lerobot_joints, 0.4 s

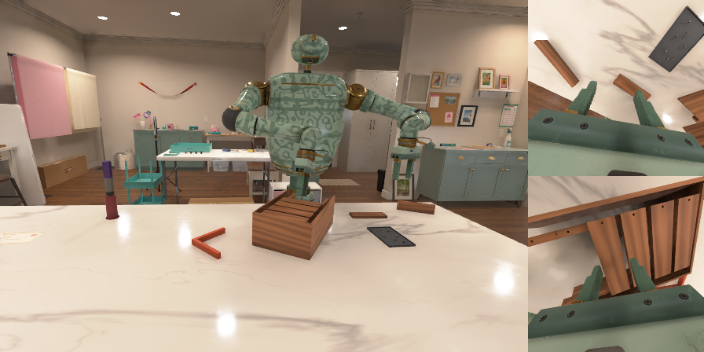R joints 73 24 -93 100 86 -105 54, 458 -101 143, 22 -13 -97, 82 -51 26, 48. L joints 48 67 -57 118 104 -107 100, 379 330 188, -1 -1 -100, 34 -94 0, 64. Torso joints 390. Base. Camera 1358 -336 417, -97 11 -23, 10 99 2
{"right_j1.pos": 72.7, "right_j2.pos": 24.3, "right_j3.pos": -93.3, "right_j4.pos": 99.6, "right_j5.pos": 86.5, "right_j6.pos": -104.6, "right_j7.pos": 54.1, "right_grip.pos": 43, "left_j1.pos": 47.6, "left_j2.pos": 66.8, "left_j3.pos": -56.6, "left_j4.pos": 118.1, "left_j5.pos": 104.0, "left_j6.pos": -107.0, "left_j7.pos": 100.4, "left_grip.pos": 58, "t1.pos": 389.9, "forward.pos": 0.0, "left.pos": 0.0, "turn_left.pos": 0.0}

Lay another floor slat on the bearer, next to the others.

{"right_j1.pos": 74.5, "right_j2.pos": 24.6, "right_j3.pos": -93.0, "right_j4.pos": 101.1, "right_j5.pos": 89.2, "right_j6.pos": -106.4, "right_j7.pos": 55.4, "right_grip.pos": 43, "left_j1.pos": 47.6, "left_j2.pos": 66.8, "left_j3.pos": -56.6, "left_j4.pos": 118.1, "left_j5.pos": 104.0, "left_j6.pos": -107.1, "left_j7.pos": 100.4, "left_grip.pos": 58, "t1.pos": 389.9, "forward.pos": -0.1, "left.pos": 0.2, "turn_left.pos": 0.0}
